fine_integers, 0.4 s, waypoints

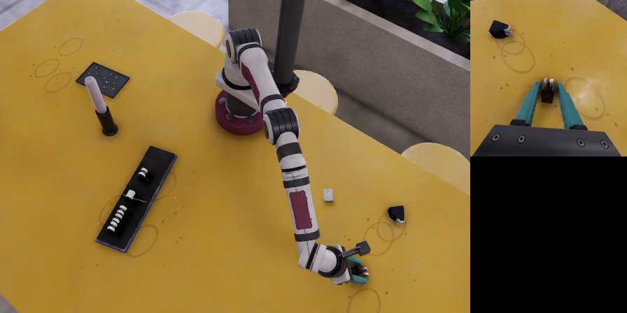R 222 539 781, -46 42 -78, 69 73 -1, 36. Camera 673 495 1875, -41 -32 -85, -62 79 0
22174,53926,78133,-9253,-23155,-3124,3577

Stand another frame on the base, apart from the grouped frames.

22021,54074,77947,-9265,-23140,-3165,0
